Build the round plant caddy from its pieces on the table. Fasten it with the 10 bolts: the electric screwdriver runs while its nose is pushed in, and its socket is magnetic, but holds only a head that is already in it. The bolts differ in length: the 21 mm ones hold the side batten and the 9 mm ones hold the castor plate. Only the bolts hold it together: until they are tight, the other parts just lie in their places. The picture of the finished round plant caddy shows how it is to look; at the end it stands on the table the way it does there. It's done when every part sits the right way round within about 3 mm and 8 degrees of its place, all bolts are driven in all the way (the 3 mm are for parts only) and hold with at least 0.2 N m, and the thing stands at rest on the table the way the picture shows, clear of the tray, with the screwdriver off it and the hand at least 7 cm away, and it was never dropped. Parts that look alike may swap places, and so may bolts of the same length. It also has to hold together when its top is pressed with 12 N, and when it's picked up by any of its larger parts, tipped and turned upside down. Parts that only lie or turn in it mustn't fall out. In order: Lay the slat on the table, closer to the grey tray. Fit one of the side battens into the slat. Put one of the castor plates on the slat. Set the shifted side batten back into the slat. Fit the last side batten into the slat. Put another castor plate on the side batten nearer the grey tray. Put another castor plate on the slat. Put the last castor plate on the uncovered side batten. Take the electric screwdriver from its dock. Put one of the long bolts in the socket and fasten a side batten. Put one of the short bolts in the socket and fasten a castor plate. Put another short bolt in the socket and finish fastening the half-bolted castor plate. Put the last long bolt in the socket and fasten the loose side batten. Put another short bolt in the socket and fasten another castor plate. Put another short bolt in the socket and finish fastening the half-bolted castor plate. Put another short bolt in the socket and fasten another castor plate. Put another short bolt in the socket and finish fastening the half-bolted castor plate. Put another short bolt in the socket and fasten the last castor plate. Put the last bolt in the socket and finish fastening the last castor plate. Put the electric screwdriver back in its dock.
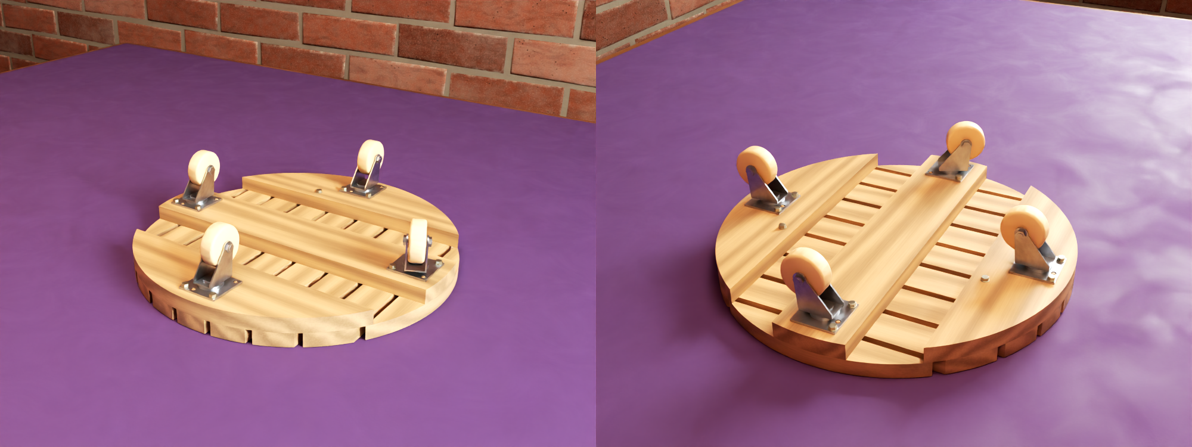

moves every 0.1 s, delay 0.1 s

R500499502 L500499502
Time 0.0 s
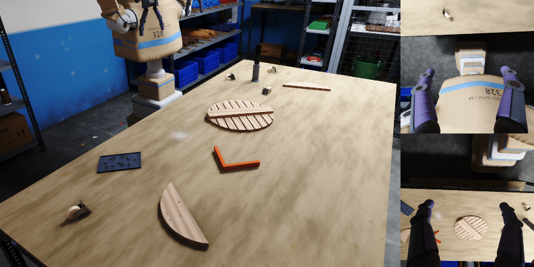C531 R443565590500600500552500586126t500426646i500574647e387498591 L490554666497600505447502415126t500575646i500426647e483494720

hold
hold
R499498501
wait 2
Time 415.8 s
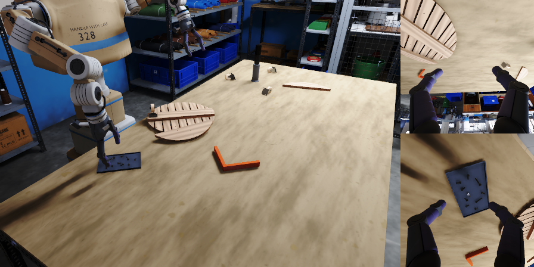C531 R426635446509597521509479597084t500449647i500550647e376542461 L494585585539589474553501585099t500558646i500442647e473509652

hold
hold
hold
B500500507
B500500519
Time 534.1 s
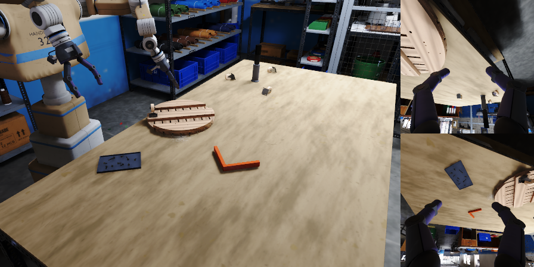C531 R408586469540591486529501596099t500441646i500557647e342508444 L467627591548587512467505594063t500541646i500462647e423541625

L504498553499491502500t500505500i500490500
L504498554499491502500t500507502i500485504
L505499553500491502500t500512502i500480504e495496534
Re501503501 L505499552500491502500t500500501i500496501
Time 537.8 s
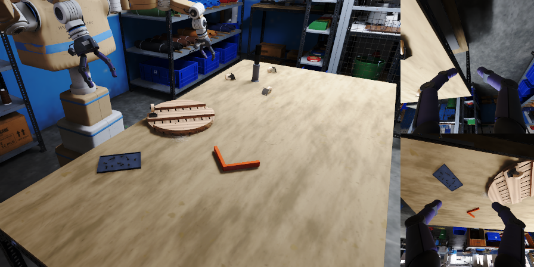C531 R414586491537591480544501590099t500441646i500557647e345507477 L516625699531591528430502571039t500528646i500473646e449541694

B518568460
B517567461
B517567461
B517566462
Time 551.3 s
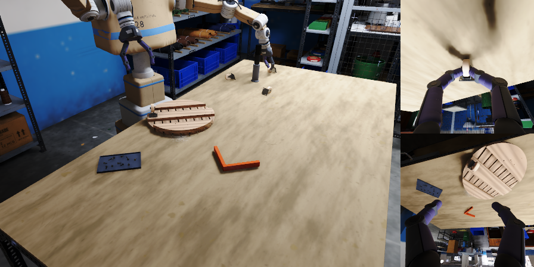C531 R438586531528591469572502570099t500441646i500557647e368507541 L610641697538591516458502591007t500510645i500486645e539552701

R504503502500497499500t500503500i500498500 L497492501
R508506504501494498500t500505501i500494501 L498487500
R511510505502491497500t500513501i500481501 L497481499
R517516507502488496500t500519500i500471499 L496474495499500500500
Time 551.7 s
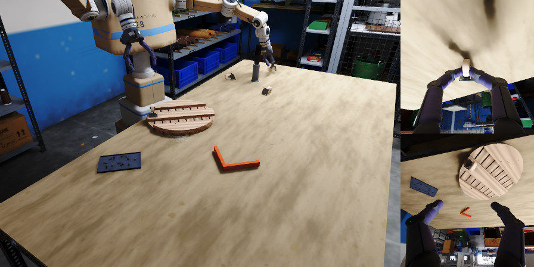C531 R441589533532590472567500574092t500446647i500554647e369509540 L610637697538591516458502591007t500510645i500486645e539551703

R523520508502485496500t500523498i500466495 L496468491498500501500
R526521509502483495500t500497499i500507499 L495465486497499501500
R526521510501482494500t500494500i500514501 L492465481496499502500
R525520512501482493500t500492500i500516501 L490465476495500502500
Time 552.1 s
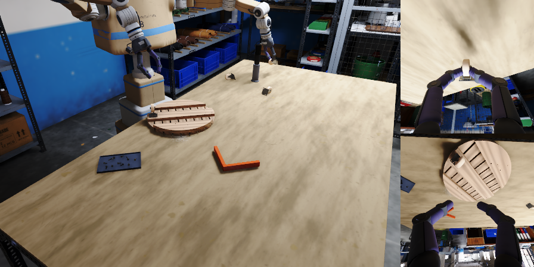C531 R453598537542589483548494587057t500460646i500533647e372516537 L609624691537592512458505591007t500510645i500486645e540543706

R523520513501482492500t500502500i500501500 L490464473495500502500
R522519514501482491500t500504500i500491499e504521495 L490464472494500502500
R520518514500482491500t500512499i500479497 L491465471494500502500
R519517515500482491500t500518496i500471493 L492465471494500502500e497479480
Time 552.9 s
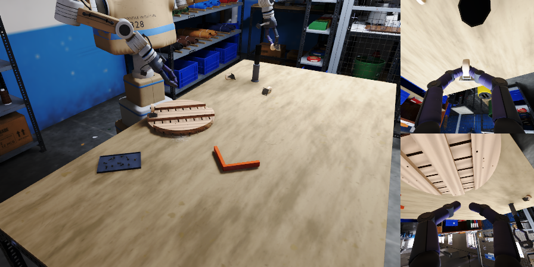C531 R473613550564576511496489599025t500475644i500517643e376535533 L604594666532595496458518589007t500510645i500486645e538526698

R512511515498484489500t500498501i500507502 L489469472494500502500e491485472
R512509515498485488500 L487470471494500502500
R511508515498486488500 L485472470494500503500e488487470
R510506513498488489500 L482476468494500504500e488488470
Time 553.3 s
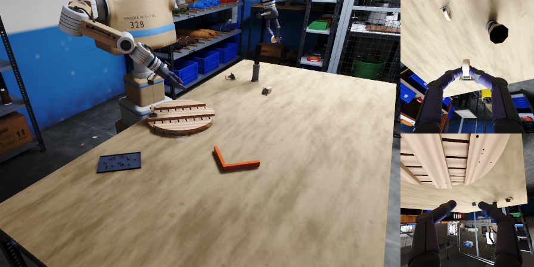C531 R480618557571566526471494596042t500470646i500529647e378543533 L600581653529595487457525587007t500510645i500486645e535519688

R508505511498490491500 L479480467494501505500e489490476
R505503509499492493500 L475483466494501506500
R502501506500495496500 L473485466494501506500e490493484
R501499503500498498500 L473486466494500506500
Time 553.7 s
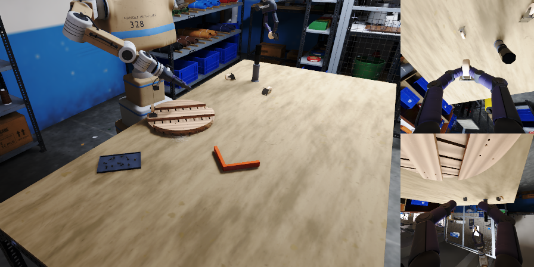C531 R484620562574558535458500591042t500470646i500529647e380549534 L591573637521595479455529585007t500510645i500486645e530513678

L475488468494500506500
L474488466493501506500
L472489466493501507500
L471491467494501507500
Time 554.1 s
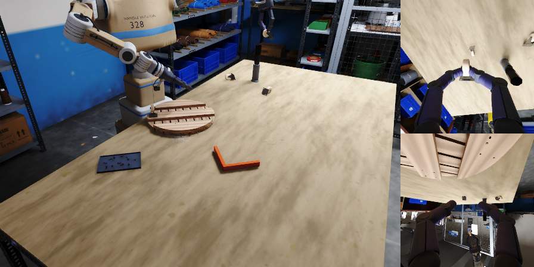C531 R484620563574557535457500590042t500470646i500529647e381550534 L581568621512595470453532582007t500510645i500486645e526511671

L470495468495501507500
L469499471495501508500e495502491
L466502473496502509500e498501496
L465504476496502509500
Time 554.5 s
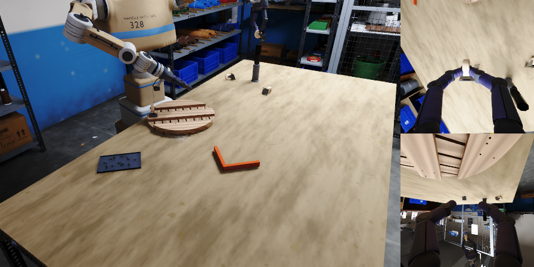C531 R484620562574557535457500590042t500470646i500529647e381550534 L568567607501593463450532581007t500510645i500486645e522511665

L464507475496502509500
L465509475497502509500
L464510474497502509500
L464510476497501508500e500511493
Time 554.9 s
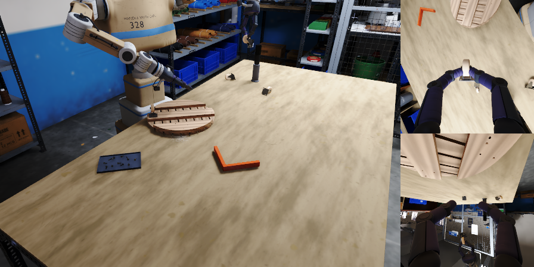C531 R484620562574557535457500590042t500470646i500529647e381550534 L553570594487591460449529581007t500510645i500486645e521513661

L463512479497502509500
L465514483497502508500
L466518485498502508500
L466524488499502508500
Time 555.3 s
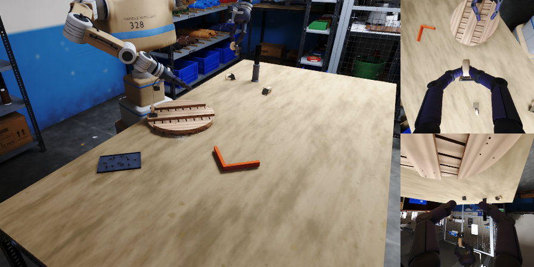C531 R484620562574557535457500590042t500470646i500529647e381550534 L537577584475587457447525581007t500510645i500486645e521518659

L467530489500502507500
L469532491500502507500
L470532493500502507500
L469533494500503507500
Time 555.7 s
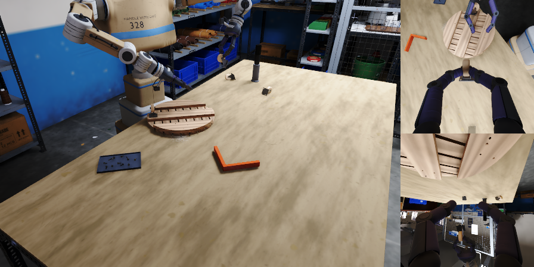C531 R484620562574557535457500590042t500470646i500529647e381550534 L524590578465584458447519583007t500510645i500486645e523528657

L469533494500503507500e495524490
L470532493501502507500
L471531494501502507500
L472531494500502507500
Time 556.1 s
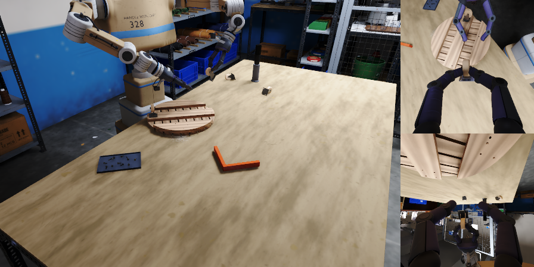C531 R484620562574557535457500590042t500470646i500529647e381549534 L510605574454580461449512585007t500510645i500486645e521539653

L473530494500502506500
L476527495500502505500e482521485
L480521496500502504500
L485515498500501503500
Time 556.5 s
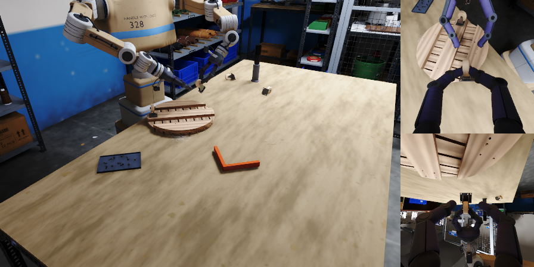C531 R484620562574557535457500590042t500470646i500529647e381550534 L499618571446576463451507587007t500510645i500486645e514549647

L490508499500500502500
L495504501
L498500503
L499498503499500500500
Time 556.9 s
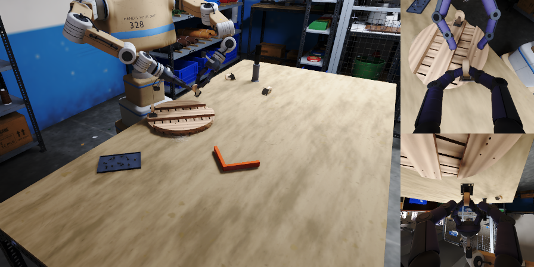C531 R484620562574557535457500590042t500470646i500529647e381550534 L496622569444574464452505587007t500510645i500486645e510553643

L499498503
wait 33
Li500530483
hold
hold
hold
hold
hold
hold
hold
hold
R501499502
R503501503500500499500
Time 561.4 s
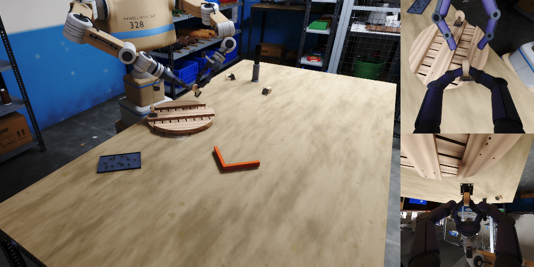C531 R484620562574557535457500590042t500470646i500529647e381550534 L496622569443574464452506587007t500510645i500486645e510553644

R505503504
R507505505500499499500
R510507505499499498500
R512509506
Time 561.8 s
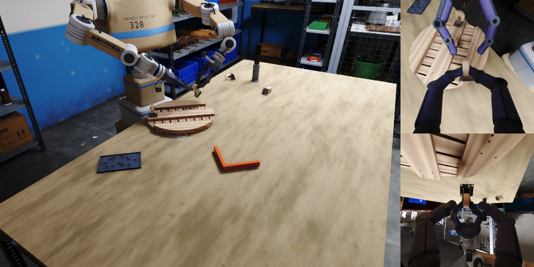C531 R486622563574556536456501590042t500470646i500529647e383552535 L496622569443574464452506587007t500510645i500486645e510553644

R513510506500500499500
R512509506
R510508506500500499500
R507505505
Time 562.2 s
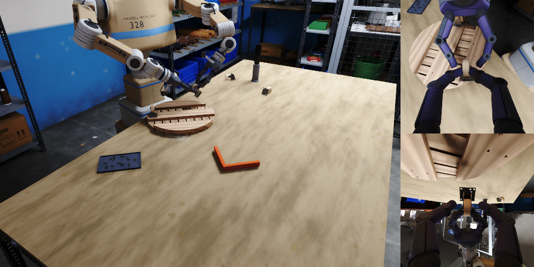C531 R492626566575555536455501590042t500470646i500529647e389556538 L496622569443574464452506587007t500510645i500486645e510553644

R505503504
R504501503
hold
R500499501
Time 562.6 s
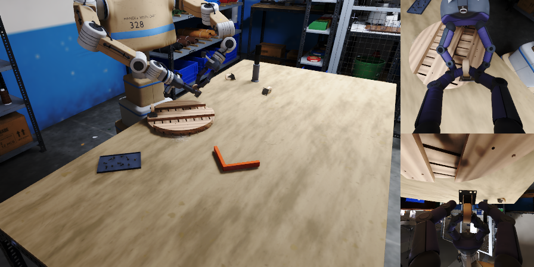C531 R494628567575555536455502590042t500470646i500529647e391559539 L496622569443574464452506587007t500510645i500486645e510553644

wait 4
Rt500505500i500495500
hold
Rt500505500i500495500
Rt500505500i500495500
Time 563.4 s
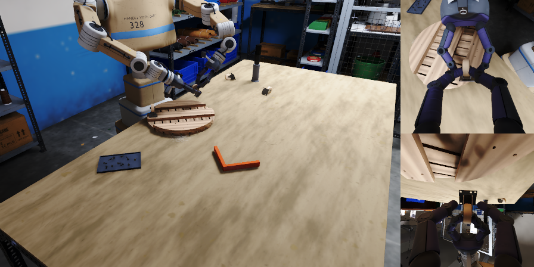C531 R495629567576555536456502590035t500474646i500526647e391559539 L496622569443574464452506587007t500510645i500486645e510553644

Rt500505500i500495500
Rt500505500i500495500
Rt500505500i500495500
Rt500505500i500495500
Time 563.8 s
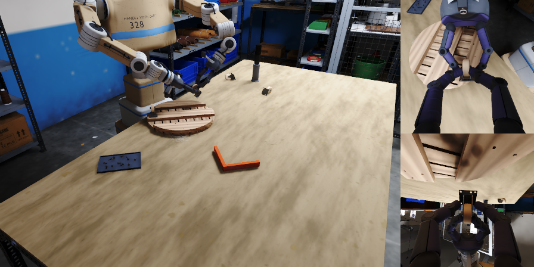C531 R495629567576555536456502590024t500480646i500521647e391559539 L496622569443574464452506587007t500510645i500486645e510553644

Rt500505500i500495500
Rt500501500i500499500
Rt500508497i500487495
Rt500516492i500475488
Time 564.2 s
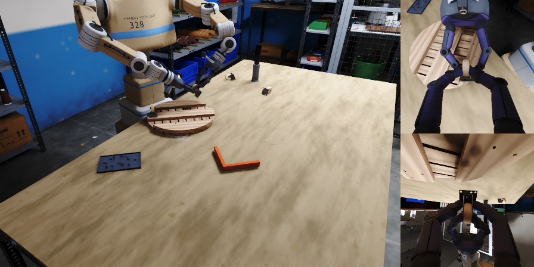C531 R495629567576555536456502590017t500484647i500518647e391559539 L496622569443574464452506587007t500510645i500486645e510553644

Rt500522488i500468482
Rt500521489i500469483
Rt500521490
Ri500469484
hold
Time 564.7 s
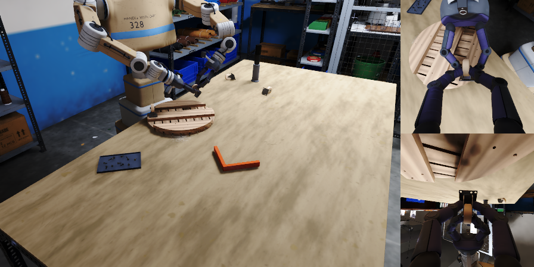C531 R495629567575555536456502590013t500486645i500516646e391559539 L496622569443574464452506587007t500510645i500486645e510553644

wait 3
Lt500489495i500518492
Lt500499500i500502500
Lt500502500i500498500
Lt500504500i500496500
Lt500511500i500491500
Lt500518500i500486500
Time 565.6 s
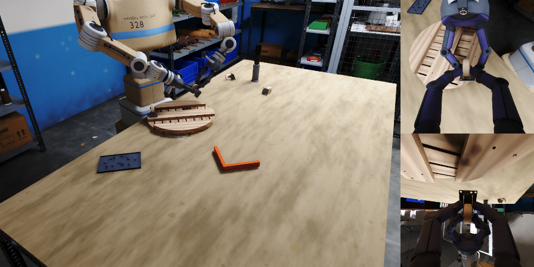C531 R495629567575555536456502590013t500486645i500516646e391559539 L496622569443574464452506587013t500513646i500484646e510553644

Lt500513500i500491500
Lt500506500i500495500
hold
hold
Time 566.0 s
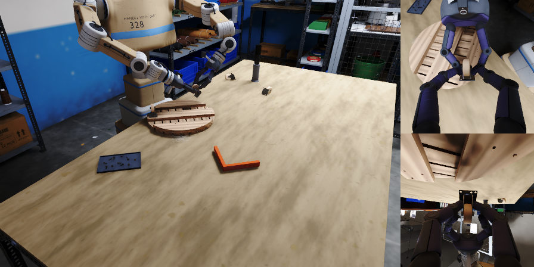C531 R495629567576555536456502590013t500486645i500516646e391559539 L496622569443574464452506587040t500529646i500473646e510553644

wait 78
L500497504
L502495505
L504491507
L507488509
R499498501 L511484512500501499500
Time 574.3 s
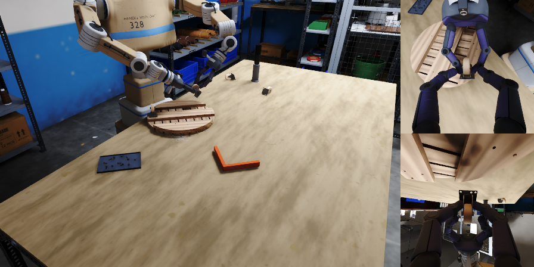C531 R495629567576555536456502590013t500486645i500516646e391559539 L498621570444574464452506587040t500529646i500473646e511552645

R498497501 L513481515499501498500t500503500i500497500
R495494499 L515479518497503495500
R492491497499500500500 L516480522496506490500t500506500i500493500
R487486493498499502500 L516483525495509485500
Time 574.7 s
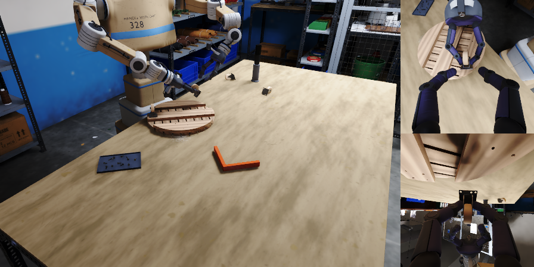C531 R494628566576555536456502590013t500486645i500516646e390558539 L504613575446576463454510588043t500531646i500471646e519547651

R483481488496497504500e492475493 L516485527493512481500t500506500i500494500
R479475483493494505500 L516487529492515477500t500507500i500492500
R477472479490492507500 L515489531492517475500
R474473475487490510500 L515488531493518474500t500509500i500490500
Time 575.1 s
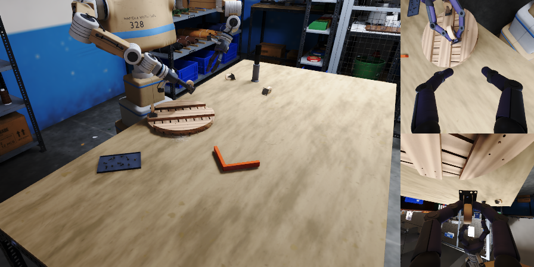C531 R487620561571560535452506587013t500486645i500516646e385548535 L513607586463585462476530592058t500538646i500464646e530540666

R472475471485487512500 L517486532495519473500t500505500i500495500e509475525
R470481467485486513500 L519483533497520473500t500511500i500489500
R469489465485485514500 L519481534499520473500t500505500i500495500
R468496465486484515500e514482507 L519479534501520474500t500510500i500490500
